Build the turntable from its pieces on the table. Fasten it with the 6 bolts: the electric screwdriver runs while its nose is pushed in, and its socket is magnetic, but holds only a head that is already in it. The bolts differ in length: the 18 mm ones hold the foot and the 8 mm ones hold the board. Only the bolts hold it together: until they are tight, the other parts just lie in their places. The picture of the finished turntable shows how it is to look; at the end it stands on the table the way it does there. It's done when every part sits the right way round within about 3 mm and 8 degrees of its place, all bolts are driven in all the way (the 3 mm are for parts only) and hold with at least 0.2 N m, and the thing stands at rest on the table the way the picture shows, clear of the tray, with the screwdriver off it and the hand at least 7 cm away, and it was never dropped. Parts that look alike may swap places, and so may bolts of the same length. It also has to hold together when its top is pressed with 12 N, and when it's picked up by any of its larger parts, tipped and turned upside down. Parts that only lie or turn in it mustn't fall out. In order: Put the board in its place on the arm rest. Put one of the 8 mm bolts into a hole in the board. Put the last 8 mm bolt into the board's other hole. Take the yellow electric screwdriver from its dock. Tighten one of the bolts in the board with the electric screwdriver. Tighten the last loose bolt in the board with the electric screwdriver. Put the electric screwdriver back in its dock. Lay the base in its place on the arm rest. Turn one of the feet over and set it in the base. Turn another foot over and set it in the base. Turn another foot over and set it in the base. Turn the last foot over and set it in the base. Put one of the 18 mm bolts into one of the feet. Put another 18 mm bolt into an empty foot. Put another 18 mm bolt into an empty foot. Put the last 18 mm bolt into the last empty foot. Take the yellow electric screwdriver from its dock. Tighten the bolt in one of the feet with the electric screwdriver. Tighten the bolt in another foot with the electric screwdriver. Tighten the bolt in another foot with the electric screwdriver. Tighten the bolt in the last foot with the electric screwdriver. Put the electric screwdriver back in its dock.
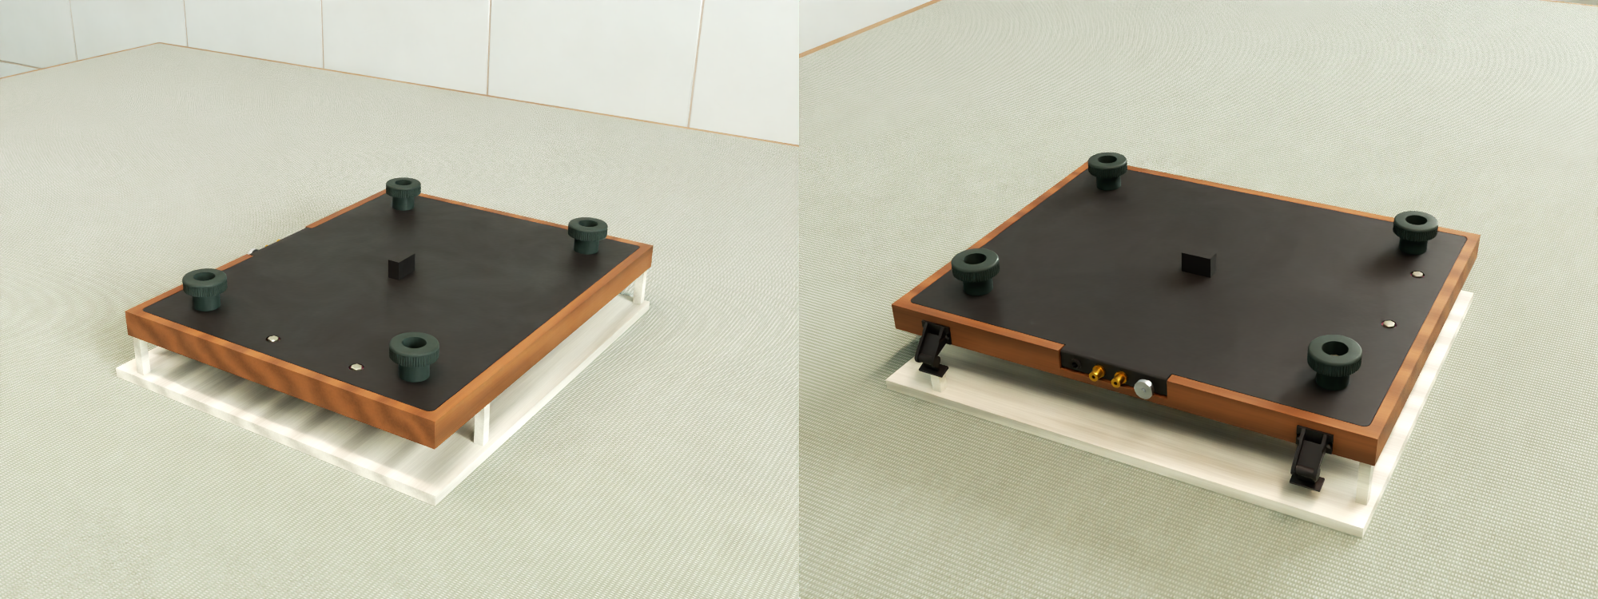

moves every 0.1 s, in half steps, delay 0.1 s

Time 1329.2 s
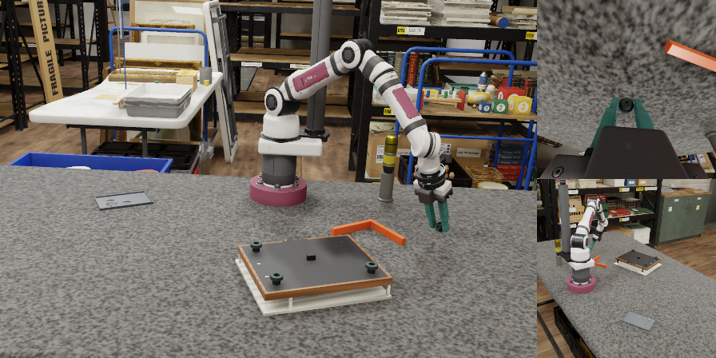C519 R612645576535589528433503574025

R501500503525502473500
R501500503525502473500
R501500503527500474500
R499502502527500474500
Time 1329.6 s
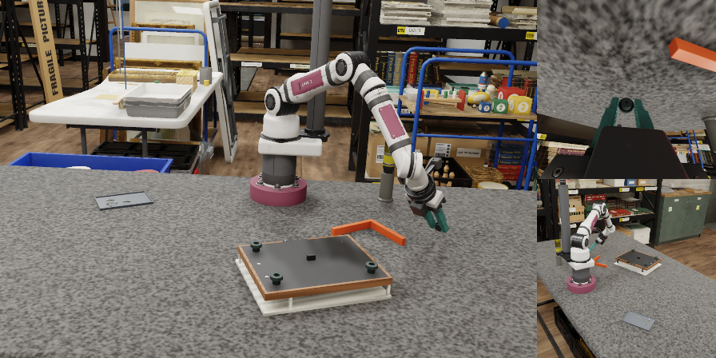C519 R612645577551574544433501575025

R499516502520502480500
R501532503511502489500
R502536501504500495500
R501528498
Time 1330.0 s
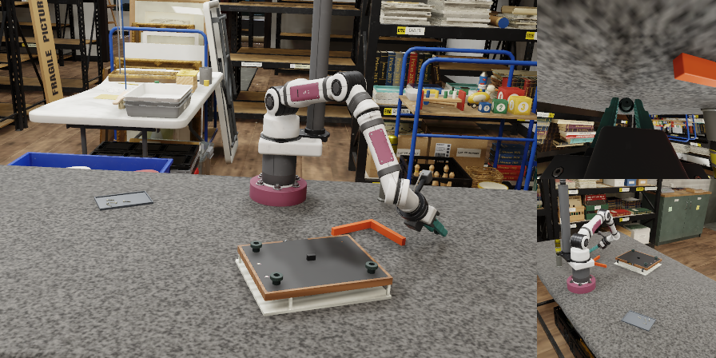C519 R612649578560558555434499575025

R498516499
hold
hold
hold
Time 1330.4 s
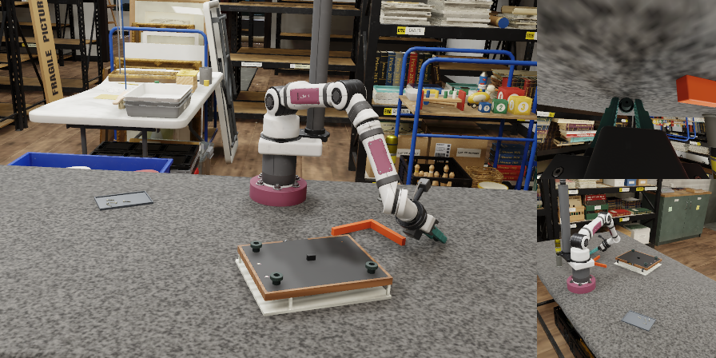C519 R613652578561557555434499575025

hold
R500502500499500502515
R500502500499500502511
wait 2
R500500500497500503500
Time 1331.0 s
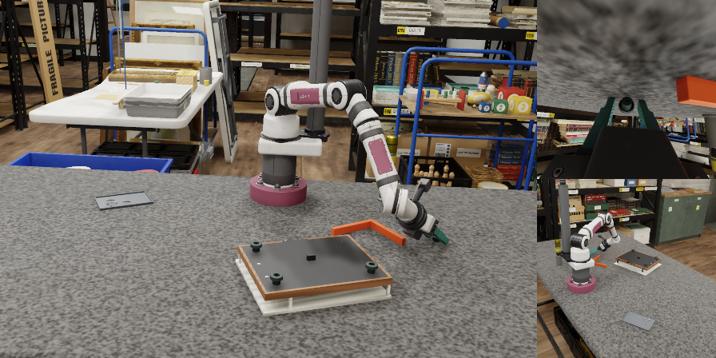C519 R613652578561558555434499575036

R500500500489500511500
R500500500484500520500
R499500502480500524500
R497500501477500528500
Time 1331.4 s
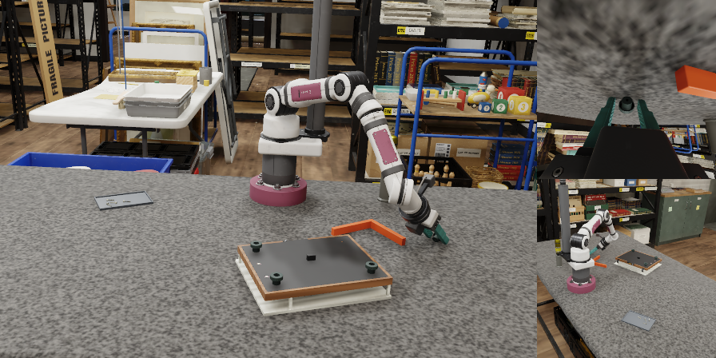C519 R612652578555568549434499575036

R500500500474498529500
R500500500474498529500
R498500499477500528500
R498502499477500528500
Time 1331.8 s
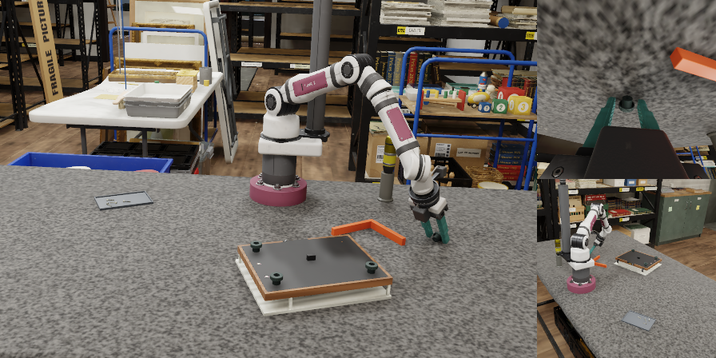C519 R612652577539585535434500575036

R497502501476500529500
R497500501476500529500
R498500499476500529500
R498500499474500529500
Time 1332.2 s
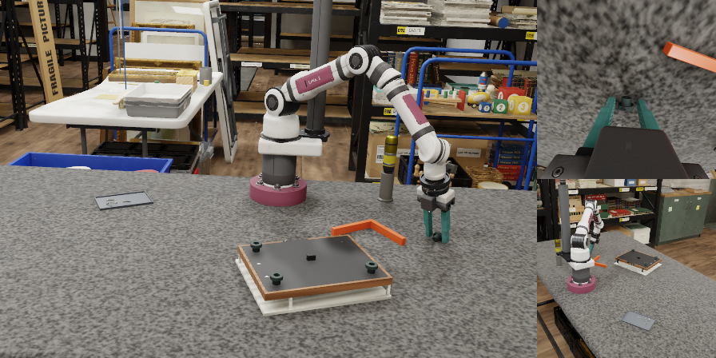C519 R611652577519596518434499575036

R498500499475500527500
R498500499477500528500
R498502499476500529500
R500502500474500529500
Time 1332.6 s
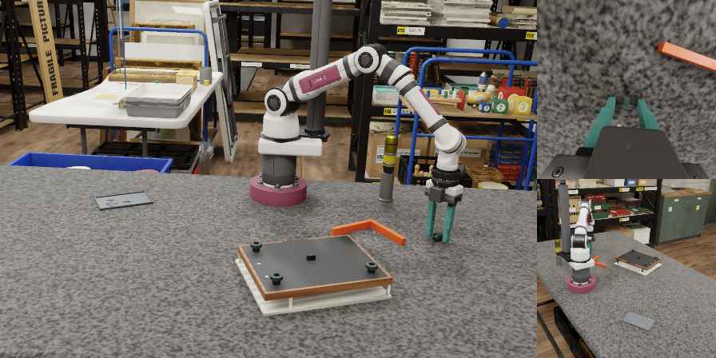C519 R611651576499600500434500575036

R500500500474500529500
R498500499474500529500
R497502501477500528500
R498500499477500528500
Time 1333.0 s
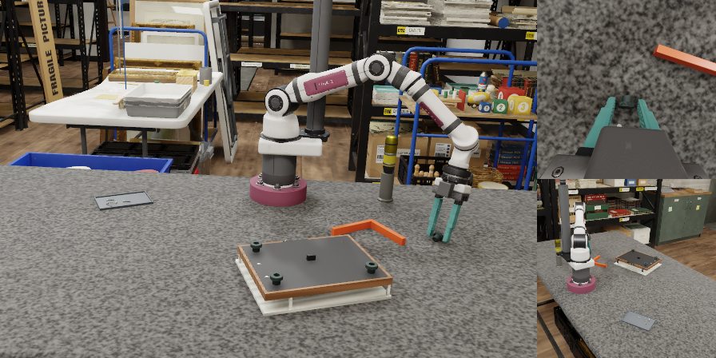C519 R610651576478596481434500575036

R498500499474500529500
R500500500475498527500
R500500500478498524500
R500500500482500519500
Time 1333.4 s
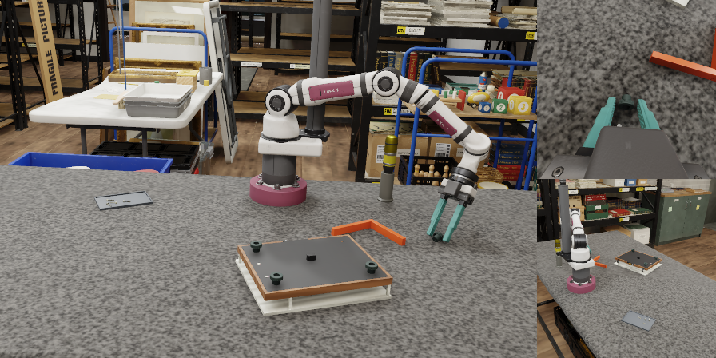C519 R610650576460585464434500575036

hold
hold
hold
hold
R500500500500500500495
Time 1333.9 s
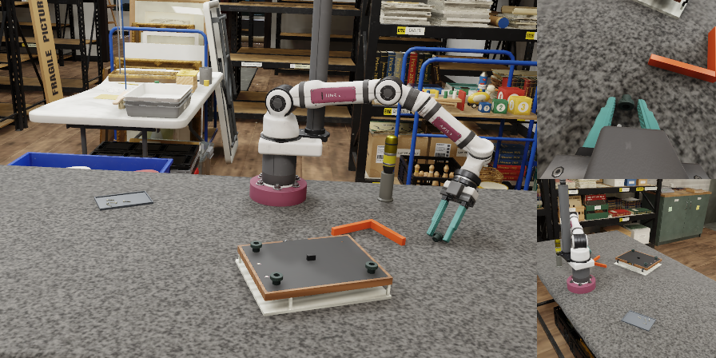C519 R610650576455580460434501575036

hold
hold
R500500500500500500495
hold
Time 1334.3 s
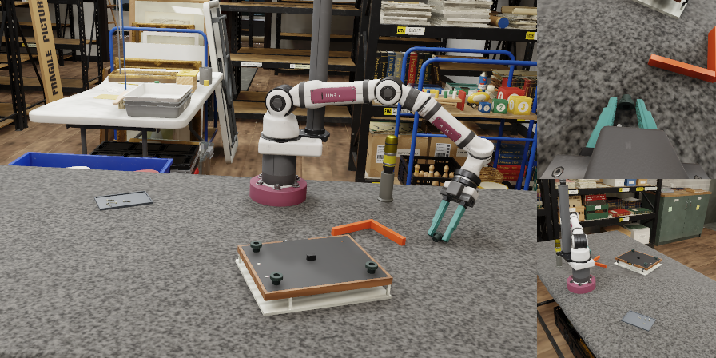C519 R610650576455580460434501575026

R500500500500500500495
hold
R500500500500500500495
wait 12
R500494500
R498476499
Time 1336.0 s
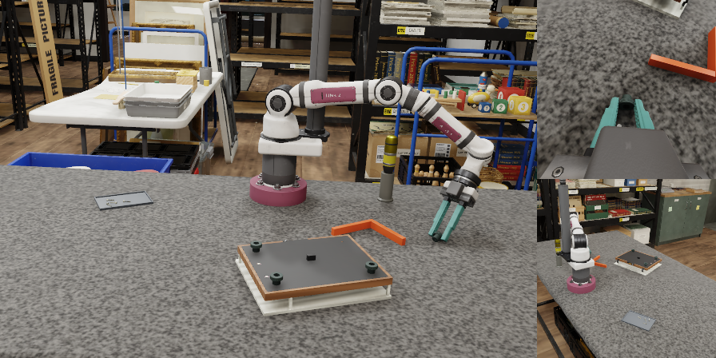C519 R610650576455580460434501575025

R491460496503500497500
R470456489511500489500
R450460479517500483500
R438468472522502476500
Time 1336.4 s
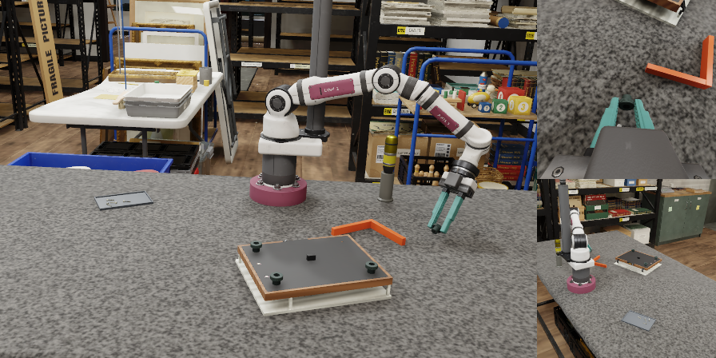C519 R607643575459583462433501575025

R432476470525502473500
R429480469525502473500
R429482469525500473500
R428482470525500473500
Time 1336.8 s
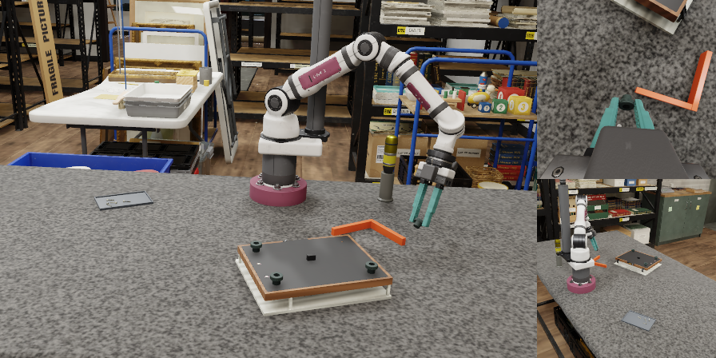C519 R593638568476595478434501575025

R428484470525500473500
R430486469524500475500
R435488469524500475500
R437488470522500476500
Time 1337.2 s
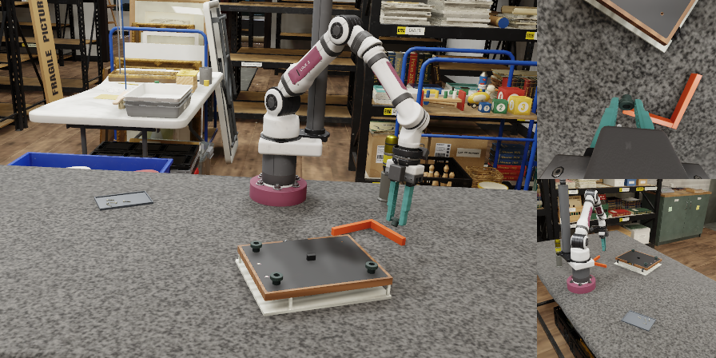C519 R578635562497600496434500575025

R438492472521500478500
R444494472519500477500
R450496473516500480500
R458496475515500484500
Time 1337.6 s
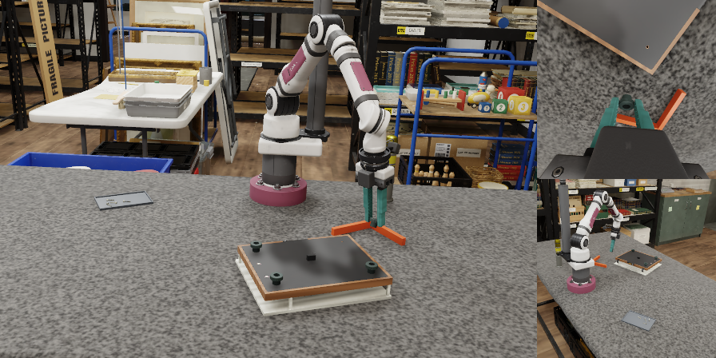C519 R564633555515598513434500575025

R463498479514500486500
R468496483511500487500
R471496487509500488500
R470498489508500490500
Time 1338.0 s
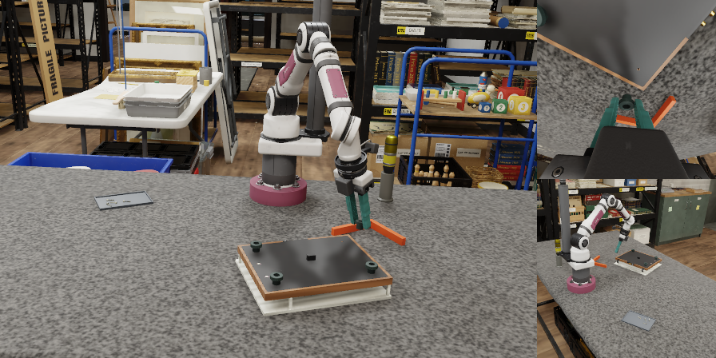C519 R556633551526594523434500575025

R470500489511500489500
R473500487511500489500
R475504488508500490500
R478514490507500492500
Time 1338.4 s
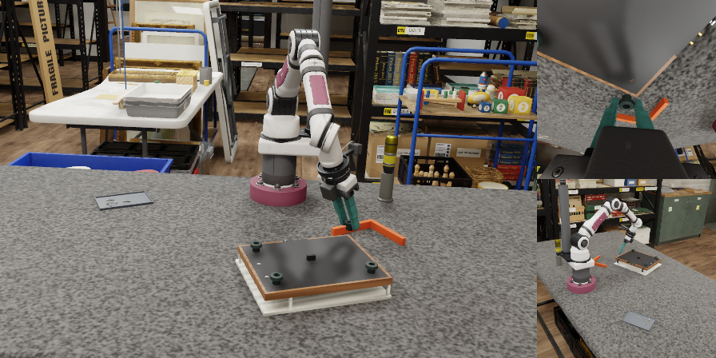C519 R550633549534589530434499575025

R486522492504500495500
R494526498501500498500
R499524502
R500514500500500500500
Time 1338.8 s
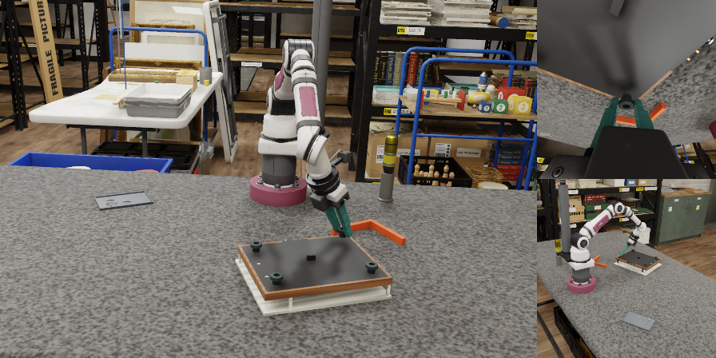C519 R547637547537587533434499575025

hold
R500500500
hold
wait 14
R500502500502500501500
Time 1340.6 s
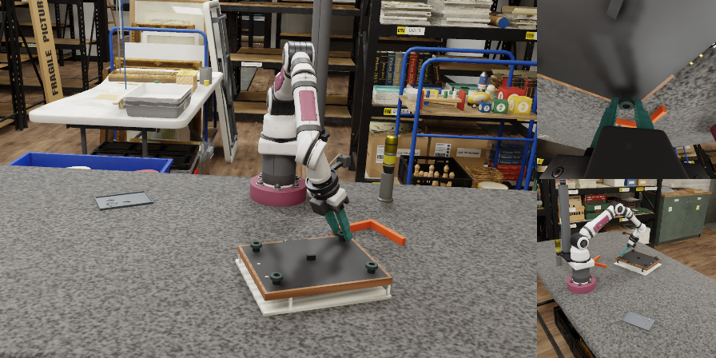C519 R547639547537587533434499575025

R500502500504500501500
R501502498
R500502500
hold
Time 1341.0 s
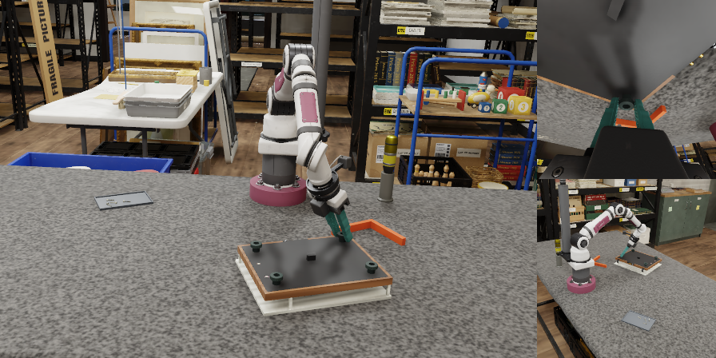C519 R547639547537586535434498575025

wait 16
R500500500500500500515
R500500500500500500513
hold
hold
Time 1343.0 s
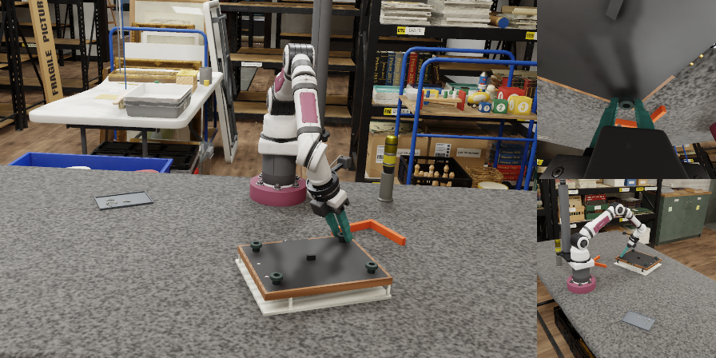C519 R547639547537586535434498575033

R500498500
R500486500
R500476500
R500474500
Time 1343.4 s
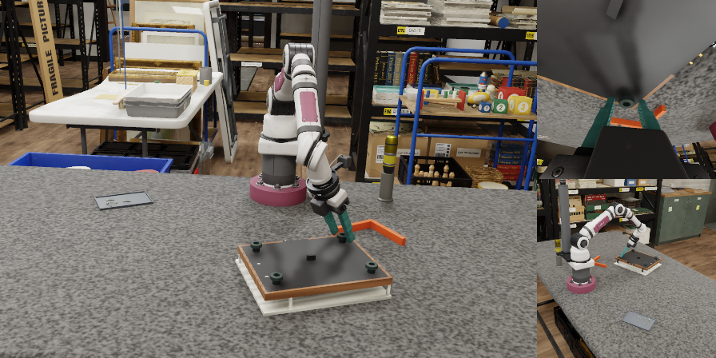C519 R547638547537586535434498575038

R500478500
R500486500
hold
hold
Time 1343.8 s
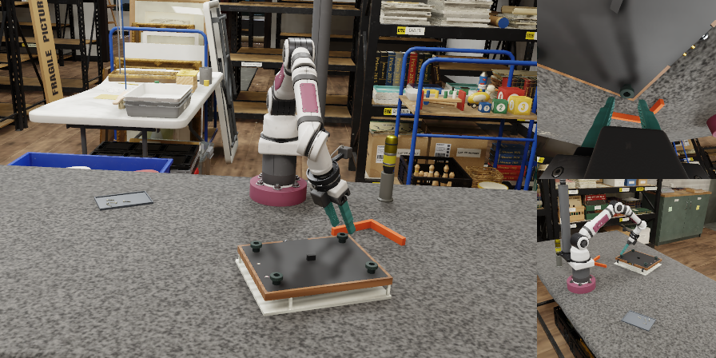C519 R547634547537586535434498575038

hold
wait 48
R492498505501506503500
R476496512502514505500
R461494519503522508500
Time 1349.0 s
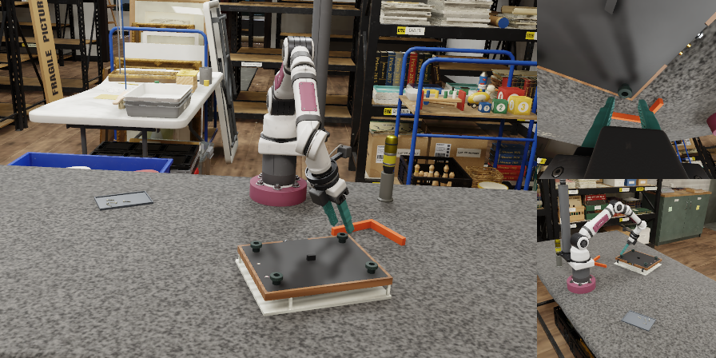C519 R545633548537587534436497577038

R448492525507530511500
R442490529508534514495
R439490530508534514500
R439490530506534513500
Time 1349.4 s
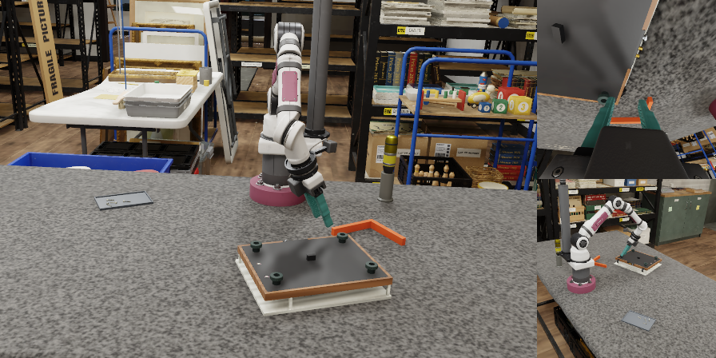C519 R534631554537588529456490589037

R442488529506536513495
R442488529508536512500
R441490531508536512495
R441492531508536512500
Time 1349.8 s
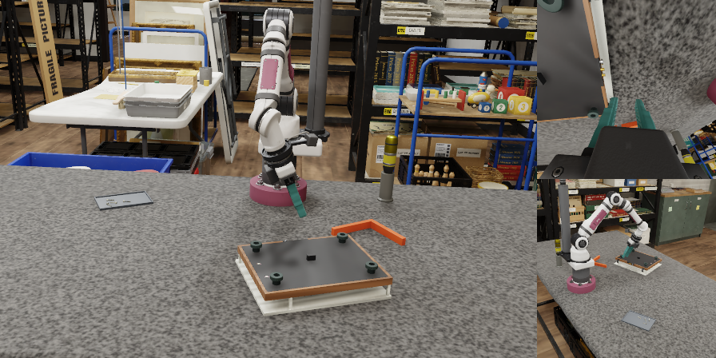C519 R521629561537590522483483597023

R440492529508536512495
R440494529508534512500
R439494530509534510495
R439494530509536510500
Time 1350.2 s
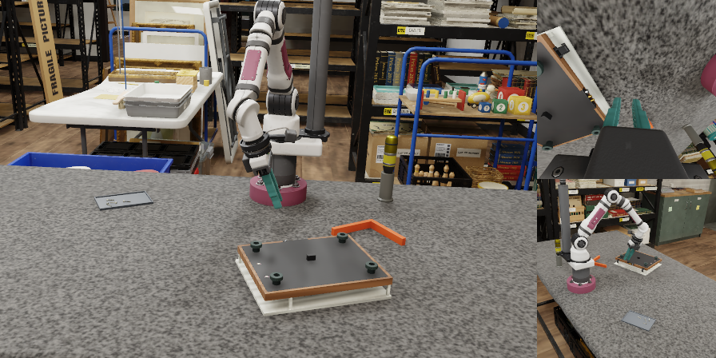C519 R508627568536592517511478597013

R439496530508536512500
R439498530507536511500
R440500529507536509500
R445500526507534509500
